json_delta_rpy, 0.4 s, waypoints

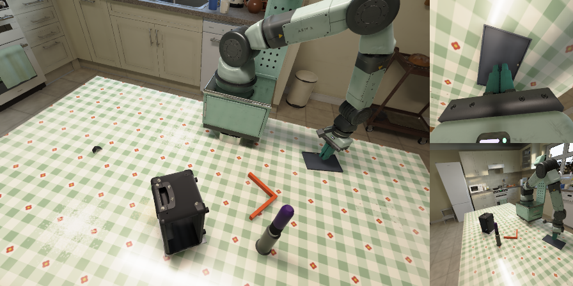R 52 397 38, 1 -1 -100, -77 -64 0, 6. Camera 764 76 651, -70 -14 -70, -28 95 9

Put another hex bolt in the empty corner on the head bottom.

{"arm": {"position": {"x": 129.2, "y": -40.6, "z": 88.1}, "rotation": {"roll": -14.2, "pitch": -10.5, "yaw": 0.5}, "grip": 0.00}}
